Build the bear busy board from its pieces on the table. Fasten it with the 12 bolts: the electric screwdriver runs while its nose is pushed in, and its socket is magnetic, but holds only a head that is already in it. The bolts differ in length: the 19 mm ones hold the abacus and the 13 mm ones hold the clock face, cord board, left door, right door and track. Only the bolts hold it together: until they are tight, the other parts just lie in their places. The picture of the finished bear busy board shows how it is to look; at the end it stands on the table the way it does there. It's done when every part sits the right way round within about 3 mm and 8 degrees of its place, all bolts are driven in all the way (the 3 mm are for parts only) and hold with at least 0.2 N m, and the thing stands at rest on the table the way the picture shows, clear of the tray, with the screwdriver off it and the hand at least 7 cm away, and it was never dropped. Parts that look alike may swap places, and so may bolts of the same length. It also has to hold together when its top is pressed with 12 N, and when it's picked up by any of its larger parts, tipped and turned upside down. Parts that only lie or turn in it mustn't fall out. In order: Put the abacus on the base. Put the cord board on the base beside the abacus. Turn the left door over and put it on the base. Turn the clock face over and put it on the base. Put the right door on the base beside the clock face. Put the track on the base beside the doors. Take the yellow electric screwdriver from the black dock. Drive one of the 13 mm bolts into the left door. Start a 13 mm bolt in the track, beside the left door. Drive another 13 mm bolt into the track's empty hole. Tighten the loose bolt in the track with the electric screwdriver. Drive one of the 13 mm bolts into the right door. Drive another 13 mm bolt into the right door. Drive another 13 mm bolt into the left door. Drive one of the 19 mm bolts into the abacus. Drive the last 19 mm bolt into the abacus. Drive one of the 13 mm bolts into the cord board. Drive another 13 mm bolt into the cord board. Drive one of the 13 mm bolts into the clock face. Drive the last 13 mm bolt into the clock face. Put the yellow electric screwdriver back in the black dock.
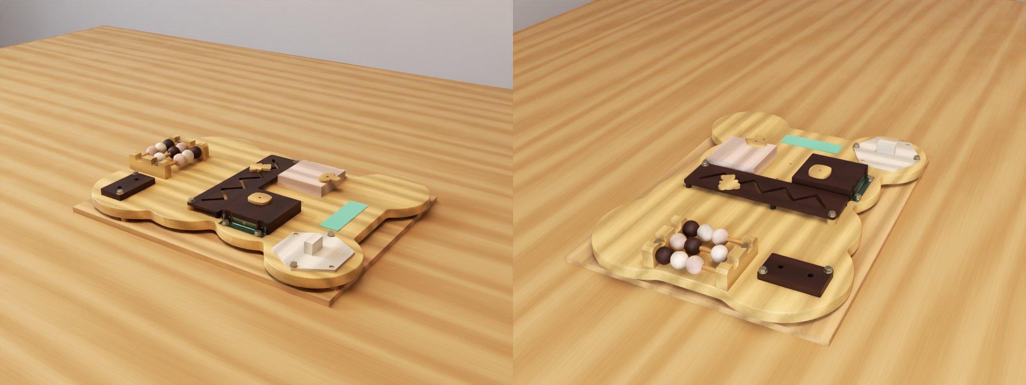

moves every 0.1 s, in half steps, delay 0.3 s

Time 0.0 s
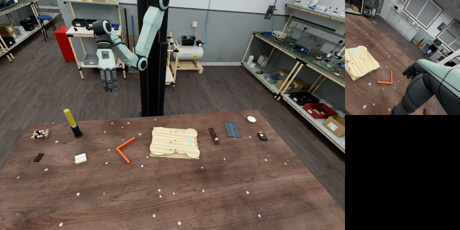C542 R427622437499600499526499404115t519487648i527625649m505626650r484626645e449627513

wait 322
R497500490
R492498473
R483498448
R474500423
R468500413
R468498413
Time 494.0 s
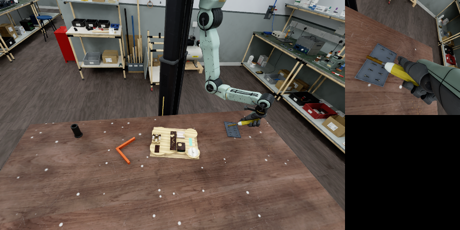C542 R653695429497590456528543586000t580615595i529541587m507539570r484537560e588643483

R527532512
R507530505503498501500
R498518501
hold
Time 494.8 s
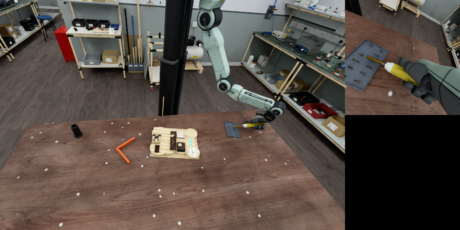C542 R663706433489591461518540590000t580615595i529541587m507539570r484537560e600636478

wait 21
R499500503
R495502503501498502500
R493504504501496502500
R490506503
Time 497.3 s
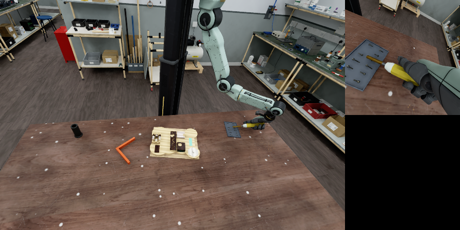C542 R663706433489591461518540590000t580615595i529541587m507539570r484537560e600636478

R489506504500498500500
R489506501
R493506499
R494504501
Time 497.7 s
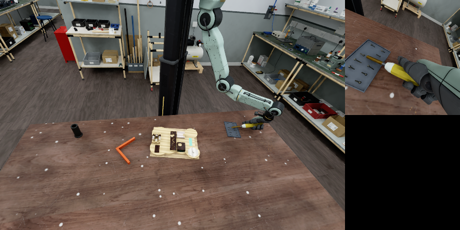C542 R661708434490591461516540590000t580615595i529541587m507539570r484537560e599637479

R494502501
R494502501
R494500501
R495498503
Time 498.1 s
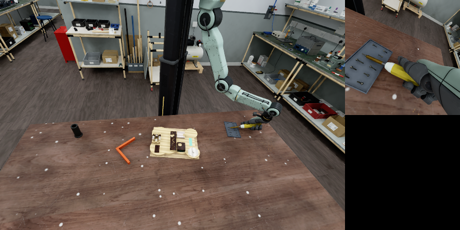C542 R659709434490591461515540590000t580615595i529541586m507539570r484537560e598638479

R495500503
hold
hold
hold
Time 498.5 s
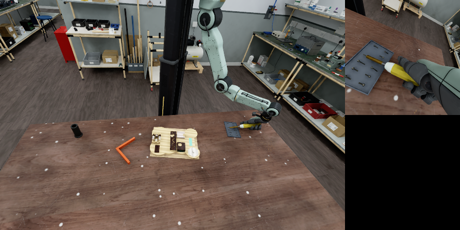C542 R658709434489591461515540590000t580615595i529541586m507539570r484537560e597638480

hold
R500498500
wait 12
R498498501
R492500502500498500500
R489500504
R489498506499498498500
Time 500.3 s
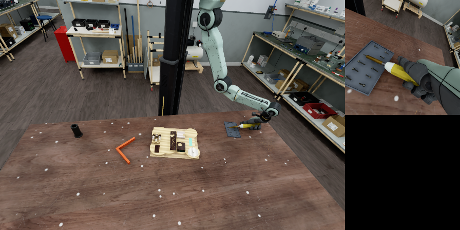C542 R658709434489591461515540590000t580615595i529541586m507539570r484537560e596639480

R492500507
R495500503502498499500
hold
hold
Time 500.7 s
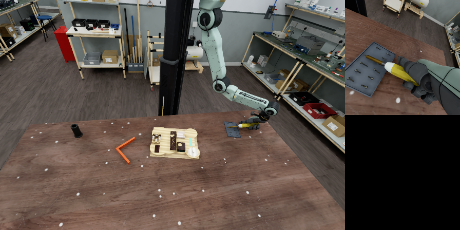C542 R656709435490591460514541590000t580615595i529541586m507539570r484537560e594640482

hold
hold
hold
hold
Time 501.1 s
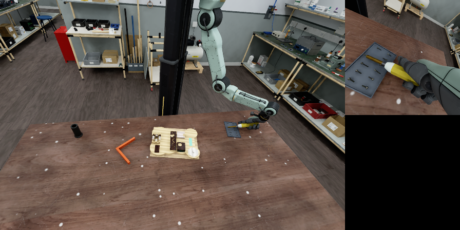C542 R656709435490592461513540591000t580615595i529541586m507539570r484537560e594640481

hold
R498500501
hold
R498498505500498500500
R499498507500496500500i500500497
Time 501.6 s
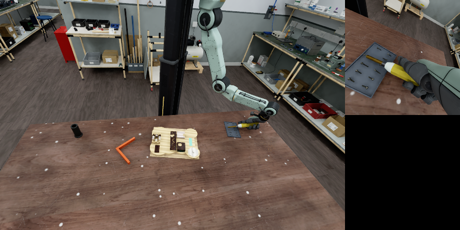C542 R656709435490592461513540591000t580615595i529541586m507539570r484537560e594640481

R500498504
R498496501
R497494499
hold
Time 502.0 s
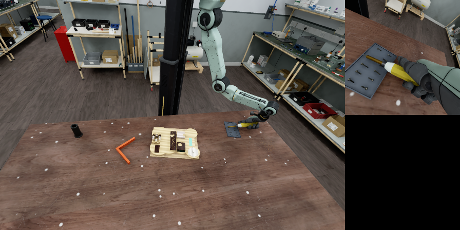C542 R655709436491591461511540591000t580615595i529541586m507539570r484537560e594640482

R500496500
hold
R501500502
R501502502500498500500
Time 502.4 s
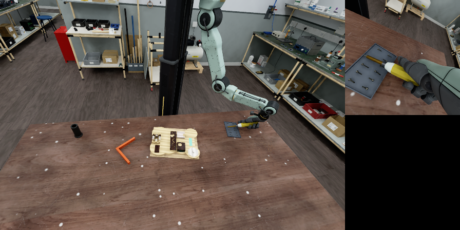C542 R655708436491591461512540591000t580615595i529541586m507539570r484537560e594640482

R503500501
R504498500
R507494501
R509490500
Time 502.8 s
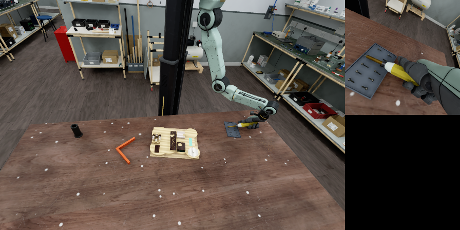C542 R656709436491591460511540591000t580615595i529541586m507539570r484537560e594640482

R511486499
R512486500
R512488500
R512492500
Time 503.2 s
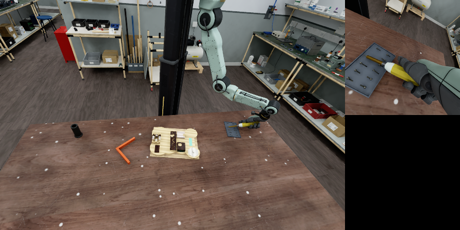C542 R657707436491591460511540591000t580615595i529541586m507539570r484537560e595640481

hold
hold
hold
hold
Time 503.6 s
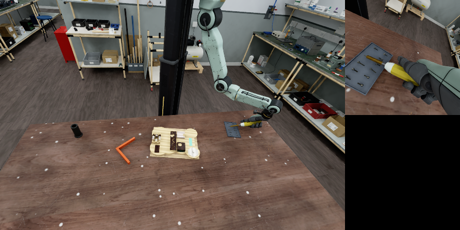C542 R660706436491591460511540591000t580615595i529541586m507539570r484537560e597639481

hold
hold
hold
hold
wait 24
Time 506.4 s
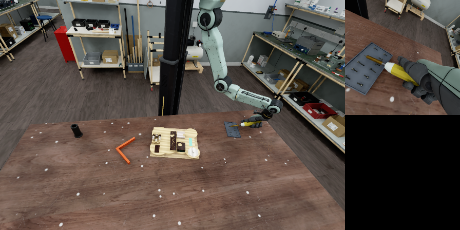C542 R660706436491591460511540591000t580615595i529541586m507539570r484537560e597639481

hold
hold
hold
hold
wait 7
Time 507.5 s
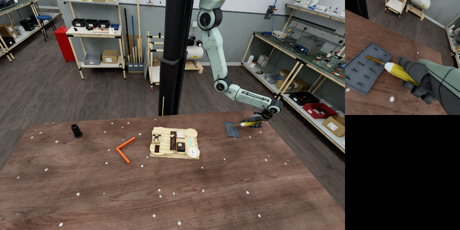C542 R660706436491591460511540591000t580615595i529541586m507539570r484537560e597639481

hold
hold
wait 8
R500496500
R500484500
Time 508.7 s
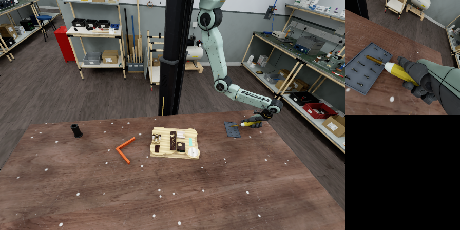C542 R660706436491591460511540591000t580615595i529541586m507539570r484537560e597639481

R496470500500502500500
R474464494495508496500
R450466489491516491500
R431466486487522489500
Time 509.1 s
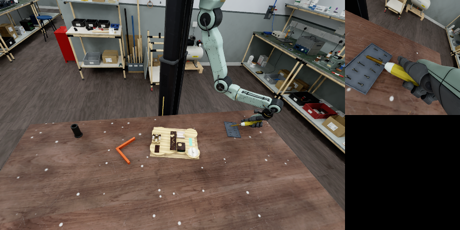C542 R659702436491591460512541591000t580615595i529541586m507539570r484537560e597639481

R422466483483524489500
R418464484483524489500
R414462481483526489500
R411460478482528487500
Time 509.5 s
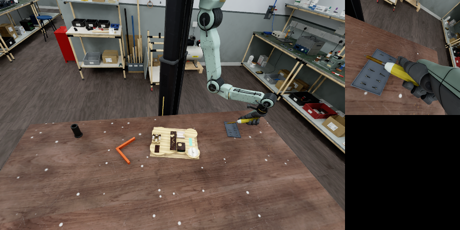C542 R646694433493588452529548583000t580615595i529541586m507539570r484537560e582646488

R409460479482528487500
R409462479480528488500
R410464481480528488500
R411464480482528487500
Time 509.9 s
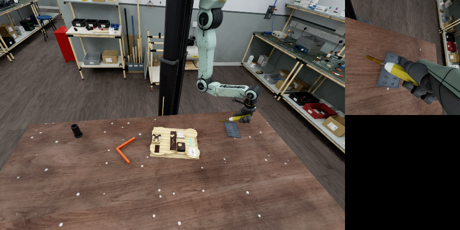C542 R626685428492581442551553568000t580615595i529541586m507539570r484537560e567651498

R411462478483528489500
R411462478481528490500
R411460478480528488500
R412458477480528488500
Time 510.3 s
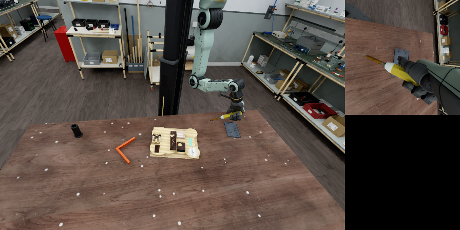C542 R605676423487574434569555547000t580615595i529541586m507539570r484537560e556652510

R412458477480528488500
R412462477482530487500
R411468480482530487500
R412476485480528488500
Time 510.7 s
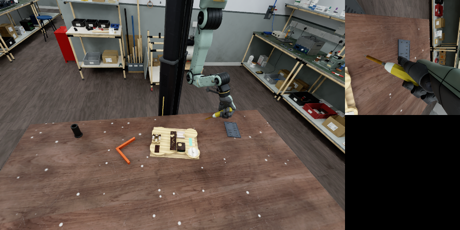C542 R585667418480565427582552523000t580615595i529541586m507539570r484537560e553651522

R411486492481526490500
R410492495482524492500
R413494495482524492500
R413494495481526490500
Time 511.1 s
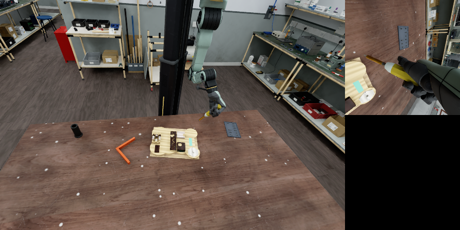C542 R565661415470557423590544498000t580615595i529541586m507539570r484537560e556650533

R410494495483528489500
R409494493483528489500
R408494494480528488500
R405494497480528488500
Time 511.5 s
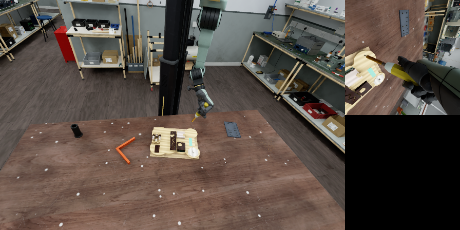C542 R544658414460549422591534475000t580615595i529541586m507539570r484537560e566648539

R404492496480528488500
R407494492483528489500
R425506493486522492500
R452520497490514494500
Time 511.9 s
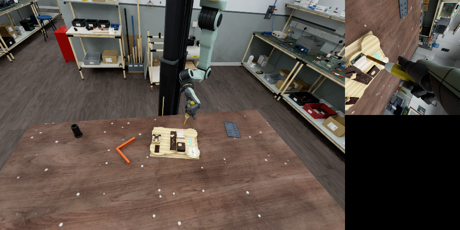C542 R523656414449541425586519452000t580615595i529541586m507539570r484537560e574648535

R477530499496508497500
R495534498
R500524500
hold
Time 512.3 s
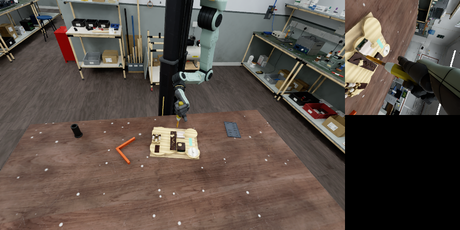C542 R511660413442538428580511442000t580615595i529541586m507539570r484537560e575648531

R500500500
hold
hold
R501500502501500497500
hold
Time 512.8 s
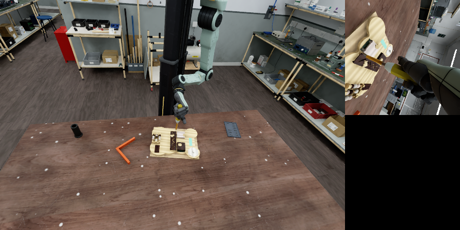C542 R511663413442538428580512441000t580615595i529541586m507539570r484537560e576648532

R500498500
R500498500
hold
hold
hold
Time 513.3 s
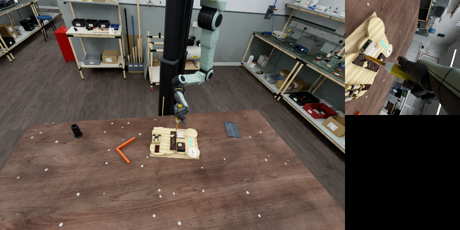C542 R511663413442539428580511441000t580615595i529541586m507539570r484537560e576648532

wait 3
R500500500
R499508498
R498516496
R498514496501502497500
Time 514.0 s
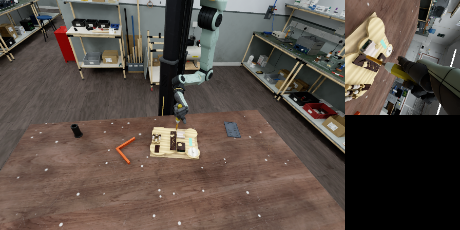C542 R511663413442539428580511441000t580615595i529541586m507539570r484537560e576648532

R499508498
R499502498
R499504498
R500504500
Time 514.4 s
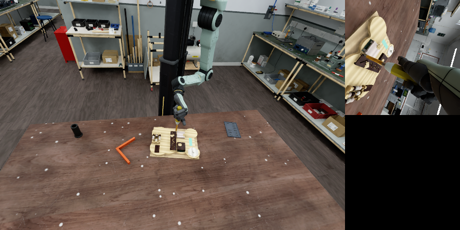C542 R511666412442539429580510440000t580615595i529541586m507539569r484537560e575648532

R501504502i500500497
R500502504
R500502504
R500502504
hold
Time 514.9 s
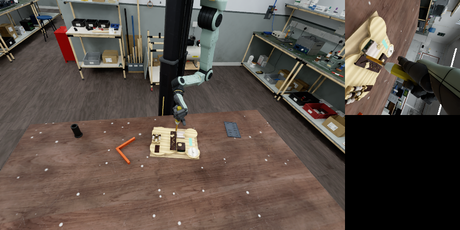C542 R510666412442540429580510441000t580615595i528541586m507539569r484537560e575648532

R501504502
hold
R502506499
hold
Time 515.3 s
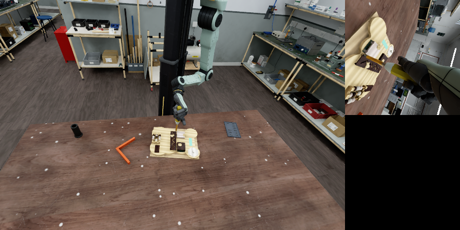C542 R510666412442539429580510440000t580615595i528541586m507539569r484537560e576648532

R502504499
hold
hold
hold
